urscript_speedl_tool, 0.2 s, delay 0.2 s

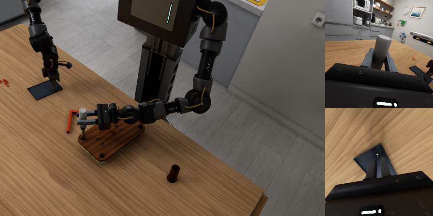R -363 1220 1188, 0 100 0, 44 0 -90, 13. L -166 1047 846, -97 3 -22, -22 0 98, 30. Base. Camera 1250, 13 73 67, 99 -17 0

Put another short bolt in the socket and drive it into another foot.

speedl(in_tool([0.000, 0.000, 0.000, 0.00, 0.00, 0.00]), a=5) # right
rq_move(225) # right
speedl(in_tool([0.000, 0.000, 0.000, 0.00, 0.00, 0.00]), a=5) # left
rq_move(255) # left
set_base([0.000, 0.000, 0.00])
